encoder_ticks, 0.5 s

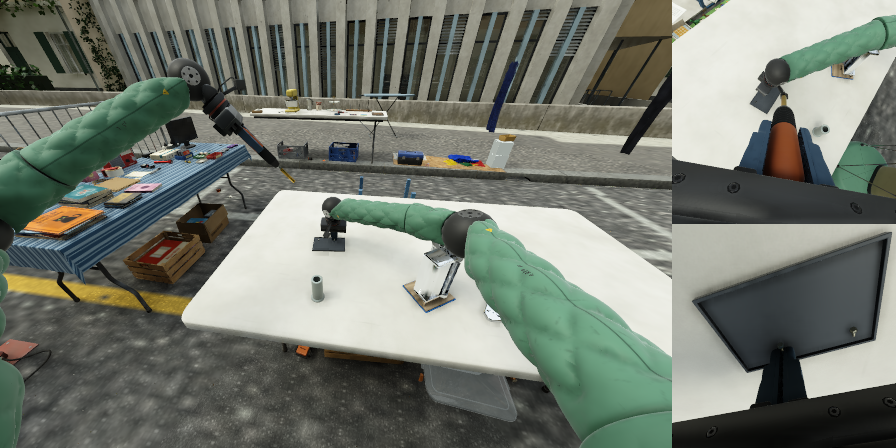R joints 82 3 -102 58 -106 65 -122, 983 142 17, 29 1 -96, -4 100 0, 2. L joints 86 62 -61 101 -71 81 -24, 794 344 484, 26 -55 -79, -90 -43 0, 29. Torso joints 651. Base. Camera 154 19 669, 82 11 -56, 14 -99 0
2979,2087,886,2703,847,2784,662,2,3030,2754,1354,3193,1235,2970,1779,29,651,0,0,2048

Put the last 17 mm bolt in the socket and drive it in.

3000,2099,896,2729,857,2802,673,0,3030,2755,1355,3194,1237,2968,1778,0,652,0,0,2048
